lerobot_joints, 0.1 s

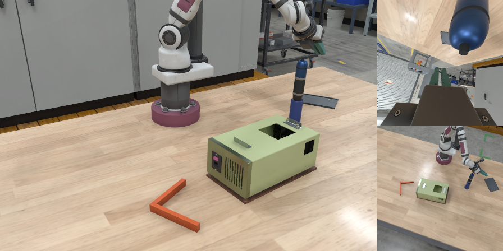R joints -40 23 111 59 57 33, 228 424 234, -22 77 -60, -91 -39 -16, 6. Camera 1120 -579 583, -78 44 -44, 49 87 0
{"j1.pos": -40.4, "j2.pos": 23.0, "j3.pos": 111.0, "j4.pos": 59.3, "j5.pos": 56.8, "j6.pos": 32.9, "grip.pos": 8}

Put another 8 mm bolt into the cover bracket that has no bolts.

{"j1.pos": -33.5, "j2.pos": 22.4, "j3.pos": 106.8, "j4.pos": 45.8, "j5.pos": 62.3, "j6.pos": 37.0, "grip.pos": 0}
